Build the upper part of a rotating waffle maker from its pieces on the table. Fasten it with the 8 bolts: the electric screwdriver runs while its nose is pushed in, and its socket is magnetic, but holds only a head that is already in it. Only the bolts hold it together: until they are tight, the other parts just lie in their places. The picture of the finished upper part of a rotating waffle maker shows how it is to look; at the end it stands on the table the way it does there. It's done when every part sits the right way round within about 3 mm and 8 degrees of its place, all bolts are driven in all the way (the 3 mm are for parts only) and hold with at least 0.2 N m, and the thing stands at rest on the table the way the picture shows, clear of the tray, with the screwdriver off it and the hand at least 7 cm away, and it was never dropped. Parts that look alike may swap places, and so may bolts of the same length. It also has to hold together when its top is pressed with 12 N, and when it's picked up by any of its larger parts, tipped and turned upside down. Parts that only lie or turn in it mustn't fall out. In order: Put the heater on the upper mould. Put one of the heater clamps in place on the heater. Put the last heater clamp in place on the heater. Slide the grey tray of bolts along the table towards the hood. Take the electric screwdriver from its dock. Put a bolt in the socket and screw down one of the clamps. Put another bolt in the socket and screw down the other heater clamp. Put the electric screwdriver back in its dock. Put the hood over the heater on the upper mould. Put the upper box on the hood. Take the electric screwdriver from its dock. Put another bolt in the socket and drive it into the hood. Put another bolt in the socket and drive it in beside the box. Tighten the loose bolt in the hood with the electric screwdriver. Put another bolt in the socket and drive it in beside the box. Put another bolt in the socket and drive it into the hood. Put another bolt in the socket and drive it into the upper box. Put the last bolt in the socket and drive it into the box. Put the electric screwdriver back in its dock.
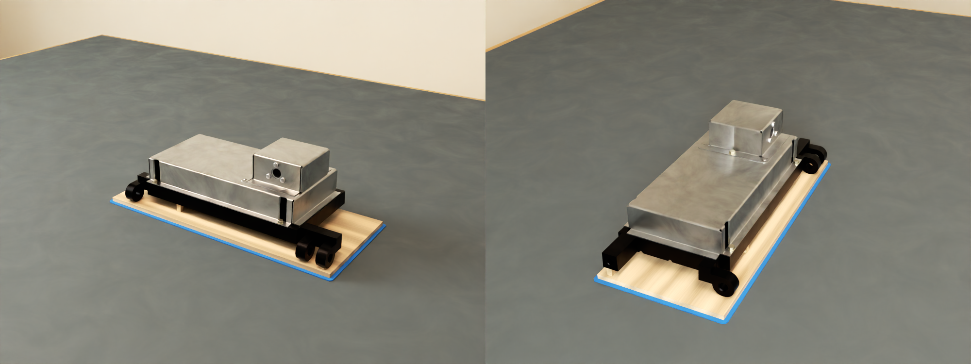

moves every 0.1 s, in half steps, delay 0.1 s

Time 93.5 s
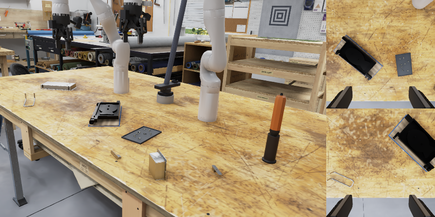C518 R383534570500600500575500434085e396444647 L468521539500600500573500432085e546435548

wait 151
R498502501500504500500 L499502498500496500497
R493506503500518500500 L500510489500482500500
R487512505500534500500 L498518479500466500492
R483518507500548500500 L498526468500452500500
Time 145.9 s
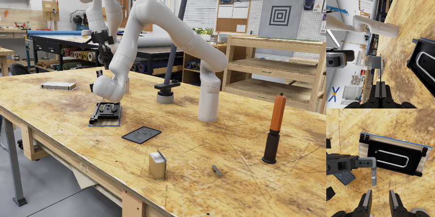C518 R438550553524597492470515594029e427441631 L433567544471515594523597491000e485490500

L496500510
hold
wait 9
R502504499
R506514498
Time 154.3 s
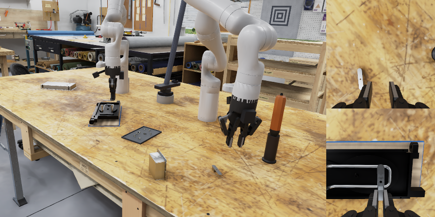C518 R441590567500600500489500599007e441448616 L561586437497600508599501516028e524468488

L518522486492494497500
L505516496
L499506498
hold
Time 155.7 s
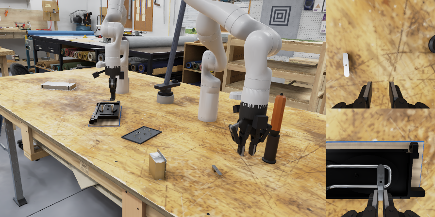C518 R441590567500600500489500599007e441448616 L567590433500600501598500522028e525470486

R500520500
R500522500
R500518500
R500514500
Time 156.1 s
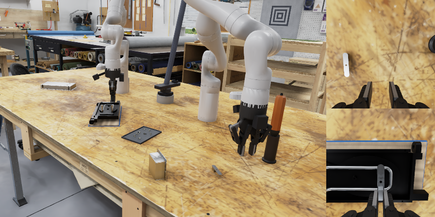C518 R441593567500600500489500599007e441449613 L567590433500600501598500522028e525470486

R500512500
R500508500
R500506500
R500504500
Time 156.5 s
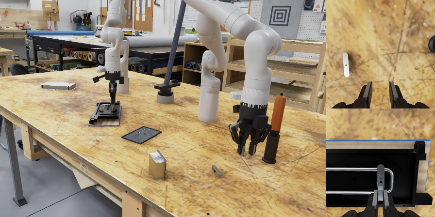C518 R441596567500600500489500599007e441450611 L567590433500600501598500522028e525470486

R500504500
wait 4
R500502500500500500514
hold
hold
hold
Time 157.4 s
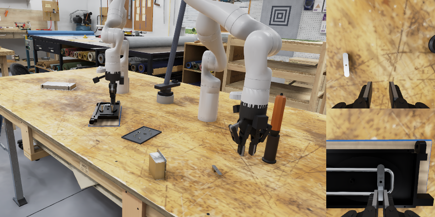C518 R441596567500600500489500599007e441451611 L567590433500600501598500522028e525470486

hold
hold
hold
hold
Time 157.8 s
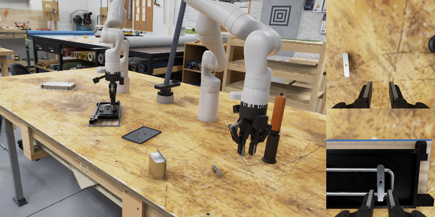C518 R441597567500600500489500599021e441451610 L567590433500600501598500522028e525470486

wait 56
L498500501
L488504496
L475510493
L463514489
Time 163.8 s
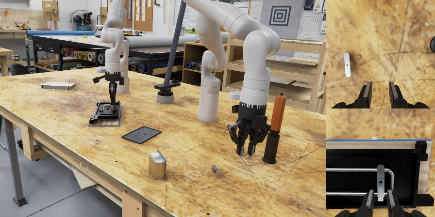C518 R441597567500600500489500599021e441451611 L566590432500600500598500522028e525470486

L459514489
L456516488
L459518489500502500500
L459516489
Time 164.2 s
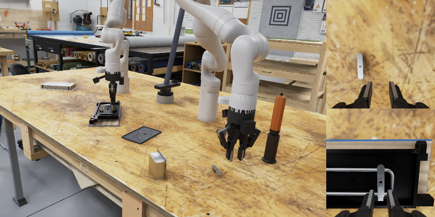C518 R441597567500600500489500599021e441451611 L557594430500600501598500522028e520473486

L460516488
L463522489
L468526491
L481532495
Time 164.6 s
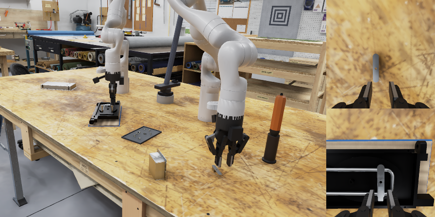C518 R441597567500600500489500599021e441451611 L549598428500600501598499521028e515476485

L490536498
L500530500
L502520499
L500512500
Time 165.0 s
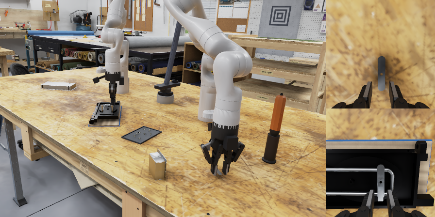C518 R441597567500600500489500599021e441451611 L547604427500600501598500521028e514480483

hold
hold
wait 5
L500500500500500500472
hold
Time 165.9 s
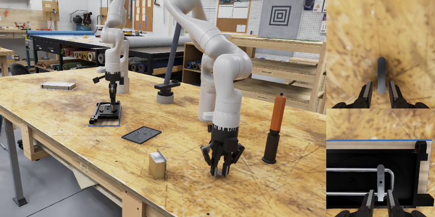C518 R441597567500600500489500599021e441451611 L547605427500600501598500521028e514481482

hold
hold
hold
hold
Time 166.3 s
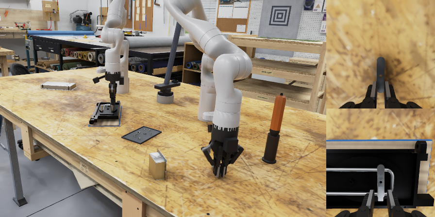C518 R441597567500600500489500599021e441451611 L547605427500600501598500521010e514481482

hold
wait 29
R500494500 L500494500
R500476500 L501476502
R497454499 L499452503
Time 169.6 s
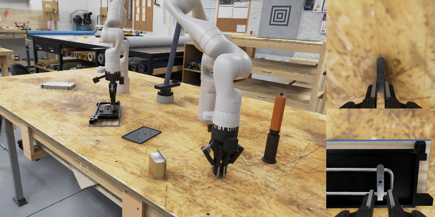C518 R441596567500600500489500599021e441451611 L547605427500600501598500521010e514481483

R490432498499500498500e481470549 L489430511
R482424494496500495500 L478418524503500501500
R475434491491502489500 L464416539506500504500
R475454493486504482504 L454426551510500509500
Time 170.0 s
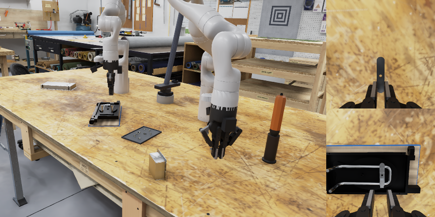C518 R439581566502600497489503599021e438445621 L544589431499600501598501521010e513472490

R481472495481506475500 L443440561515500515500
R486480493479508474500 L439452567519498520500
R490484496481508475500e439492536 L431468574525498524500
R491486495481506475500 L424480579527498528500
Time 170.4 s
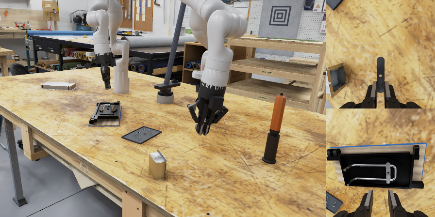C518 R435575565520596482496519598025e424440633 L530576446485598514597511523010e515462500

R492488497481504475500 L423490580527498530500
R492490497482504477500 L424492579527498530500
R493492499484506476500e425510527 L425494581527498530500
R495492498483506475500 L425496581529498529500
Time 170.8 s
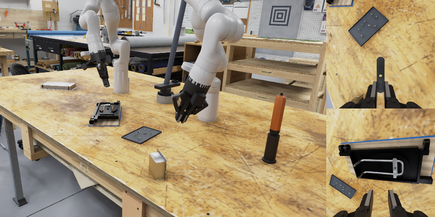C518 R433573564534589470504531595025e412441638 L514574463466589531593526528010e518461500

R495492498483506475500e409520527 L423498582529498529500
R497492497483504475504 L423498582529498529500
R497492497482504473500 L425498581527496530500
R497492497482504473500 L425498581527496528500
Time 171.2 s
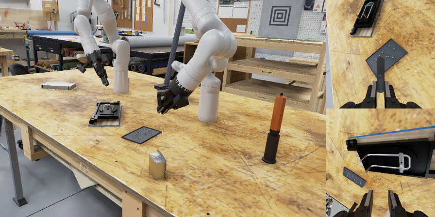C518 R433571564546579460512540591030e399444642 L500573478451574545587536534010e518462498

R495494498480506472500 L427498580527498528500
R495492498478506468500 L428498582529498529500
R495490498477506464500 L429500579529498527500
R496490495475504461500 L428498577527498528500
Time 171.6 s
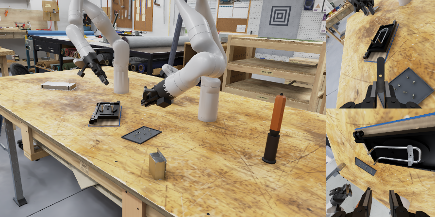C518 R431569563559561447525548584029e377454649 L484573495438553557578545543010e517466494

R494488496472504453500 L427496580527498528500
R492484497468504448500 L427496580529498527500
R490482498466504445500 L427496580528498525500
R490480498468504444500 L427496580526498526500
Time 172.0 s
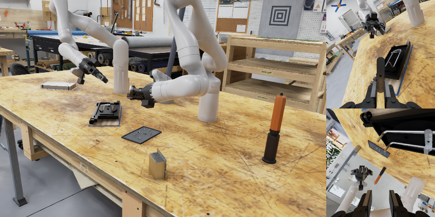C518 R430566563572527436544553572029e348482658 L469572512430528565569550553010e512475488

R485480495478502462500 L427498580523498525500
R485478495488500481500 L427498580523498523500
R490484498 L428498582518498516500e444554506
L430500581513498510500
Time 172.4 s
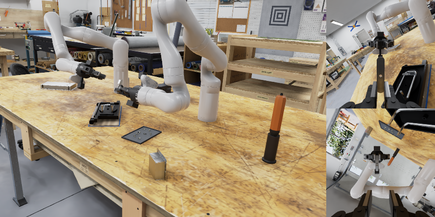C518 R427562562574501433557551564029e336507663 L451571531426503568559551562010e500490485

R500500500 L434500577507498506500
L439500567
L453500550
L470500532
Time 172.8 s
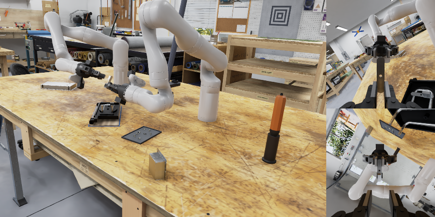C518 R427562562575501433557551564029e336507663 L440570544426499568558551564010e493493490

L486502514
hold
L500502500
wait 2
L500500500
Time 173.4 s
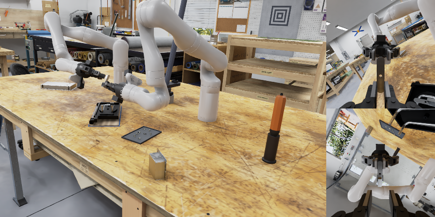C518 R427562562575501433557551564029e336507663 L437570547426500567558551564010e490492493

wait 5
R502500499
R508500492
R515500485501498497500
R521500478
R521500476
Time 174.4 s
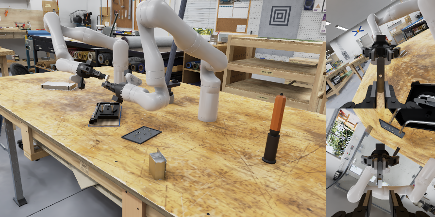C518 R429562560575500434557550565029e336508661 L437570547426500567558551564010e490492493

R523498477500498500500
R522500480
R517500484
R511500491
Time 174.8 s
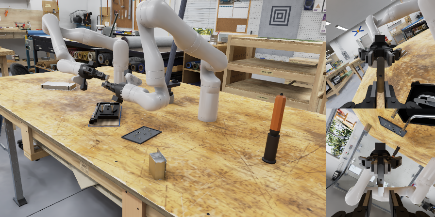C518 R433562555576500435556550566029e336510654 L437570547426500567558551564010e490492493

R507500495
hold
hold
R500498500500500500471
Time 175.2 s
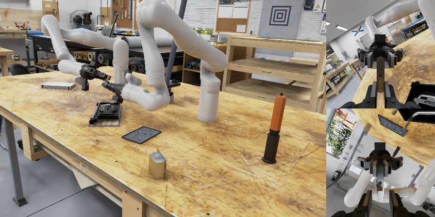C518 R435562554576500435557550566029e336512653 L437570547426500567558551564010e490492493

hold
hold
hold
hold
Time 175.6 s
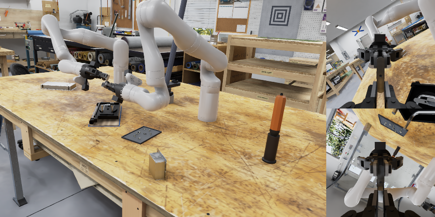C518 R435561554576500435557550566007e336511653 L437570547426500567558551564010e490492493

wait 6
L500500500500500500518
hold
hold
hold
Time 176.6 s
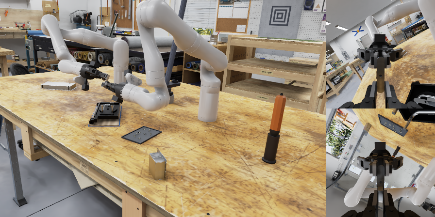C518 R435561554576500435557550566007e336511653 L437570547426500567558551564023e490492493

hold
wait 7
L503500497
L514500486
L530500473e515502483
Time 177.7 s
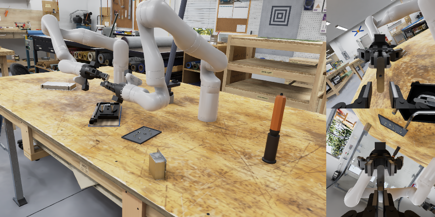C518 R435561554576500435557550566007e336511653 L437570546426500567558551564028e490492493

L544500460
L554498454
L565490449
R500502500501500502500 L573482446496502502504
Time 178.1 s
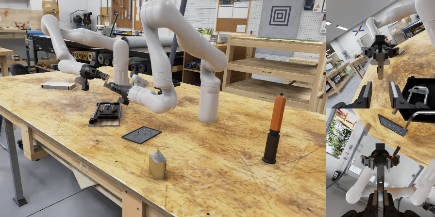C518 R435561554576500435557550566007e336511653 L446570539426500567557551564028e496492487

R502506499508500514500 L578478444482502508500
R504510500516500528500 L580476443466504516500
R506516500524498542500e562356487 L579476446449506523500
R504520500529498549500 L574480448437508526503
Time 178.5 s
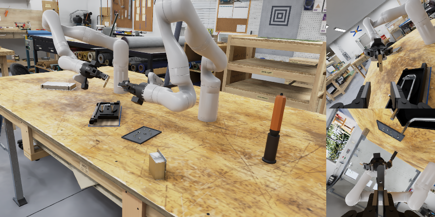C518 R436563554575511435551552569007e339502652 L462566527426504567555562557032e509486482

R504520500529496549500 L570480449433510528500
R504518500527496543500 L570482449432514528503
R502516499524496538500 L571482451432518528500
R503512501522496536500 L571482451432522528504
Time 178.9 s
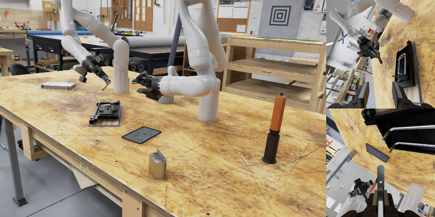C518 R436567554567548443532551580007e360469646 L478562517427521565542589518037e523471486

R503510501520496533500 L570482449431524526500
R503510501519494529500 L570482449433526526503
R501512502519494529500 L568482450435530525500
R503512503519496529500 L567482453436532524503
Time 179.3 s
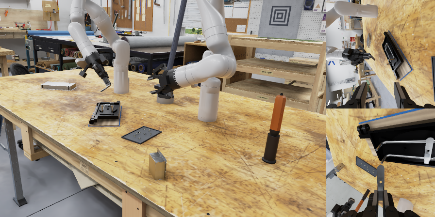C518 R437569554555569453518545588007e386451639 L493559506432539562522592466043e536459493

R503510501518496527500e615464470 L566482455440534523500
R503510501520496526500 L566482455441536520503
R501510502520496526500e599482472 L564482456443536519500
R503512503520494526500e590490471 L563482459445538519500
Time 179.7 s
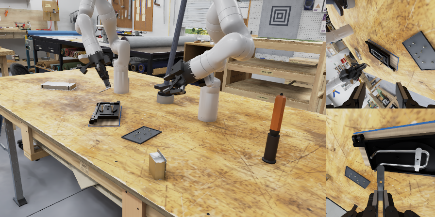C518 R437572554541584465508535593007e408444633 L507555497438554557494569428048e545452500

R503512503519494525500 L562486461449540517500
R503512501519494525500 L560484462452540515504
R503516501520494526500 L559486465455538512500
R505520502523492529500 L554486469459538511503
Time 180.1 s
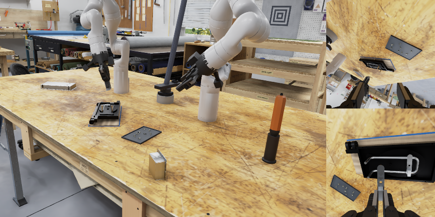C518 R438574555526594478499523597007e423442628 L521552488445567550465535413052e552447506

R508528503526492531500 L555486471461540510500
R510534502526494531500 L558486472461542510503
R516550502521494524500 L560486473461542510500
R520562502512496514500 L559486475463544509500
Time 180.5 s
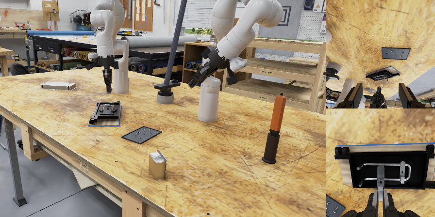C518 R440579555505600496490504599007e439448615 L535548481454578542435502424058e558444513

R516560502505498507500 L560486477464544506500
R509542501 L559486475466544506500
R503522501 L558486478467544505500
R502510504502500499500 L558486478469544504505
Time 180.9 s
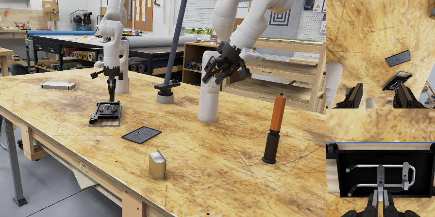C518 R442589554500600500489500599007e443452609 L546546476461585535417483447058e560442516

L558486478470544501500
L558488478472546501500
L557488481474546500500
L557492481476546499505
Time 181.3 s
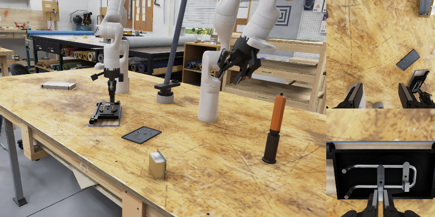C518 R442590555500600500489500599007e442452608 L558542471469591527405473483058e563440520

L554490480476546499505
L556492479477546497505
L554492480477546497496
L555494481479546496500
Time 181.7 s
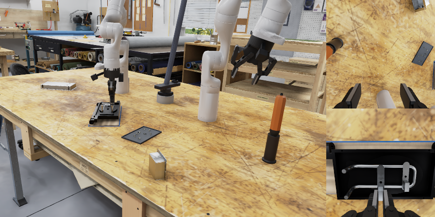C518 R442590555500600500489500599007e442452608 L570541467478596519406474521063e566440523

L555496481481546495500
L554498480482548494500
L555500481484548492500
L555500481484548492500
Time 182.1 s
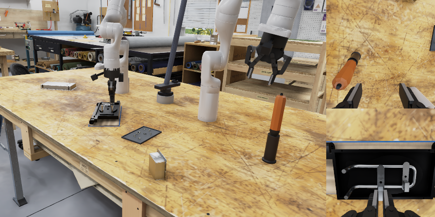C518 R442590555500600500489500599007e442452608 L582540463486598512418482555060e568439525

L555498481484546492500
L554496480485546489500
L545500483487540490500
L537506489492530492500
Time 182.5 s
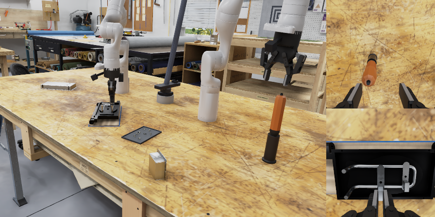C518 R442590555500600500489500599007e442452608 L593539459495600503442495581060e570438528

L519508494496516495500
hold
L500500500
L500498500500500500500
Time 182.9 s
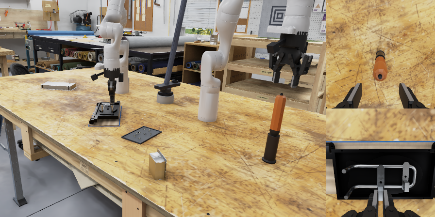C518 R442590555500600500489500599007e442452608 L598540458499600500455500589060e571438528

hold
hold
hold
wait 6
R497508499
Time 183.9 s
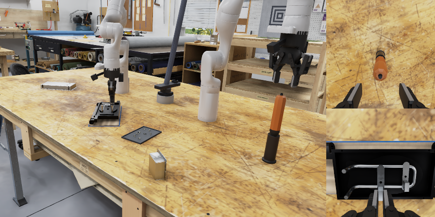C518 R442590555500600500489500599007e442452608 L598540458499600500455500589060e571438528

R497518499
R498524501
R500520500
R500514500
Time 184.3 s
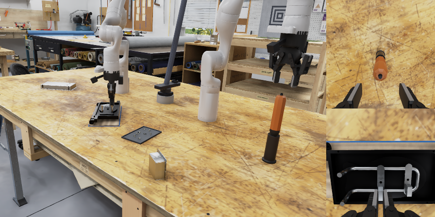C518 R442594555500600501489499599007e442454606 L598540458499600500455500589060e571438528

R500510500
R500506500
R500506500
hold
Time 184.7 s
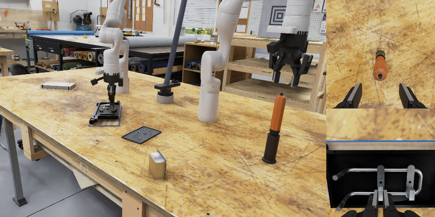C518 R442596555500600501489500599007e442455605 L598540458499600500455500589060e571438528

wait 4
R500504500500500500514
hold
hold
R500502500
hold
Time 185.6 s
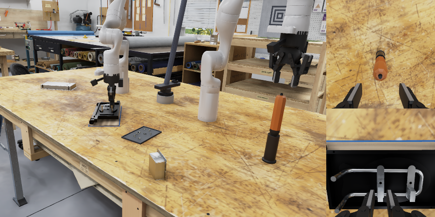C518 R442597555500600501489499599021e442455604 L598540458499600500455500589060e571438528

hold
hold
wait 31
R500486500
R500468500500498500503
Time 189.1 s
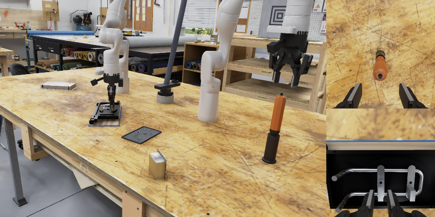C518 R442595555500600501489499599021e442455605 L598540458499600500455500589060e571438528

R509448485498492501503
R519444468500484500496
R535458444500472500500
R546484427503462501491
